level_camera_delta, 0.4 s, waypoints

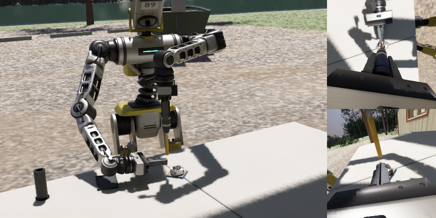R -17 614 1424, 95 8 30, 30 0 -95, 2. L -4 431 1424, 0 100 0, 5 0 100, 33. Base. Camera 1435, -1 27 96, 100 3 0

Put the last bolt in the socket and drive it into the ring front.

R500500500500500500498 L499501500500500500467 B500500500
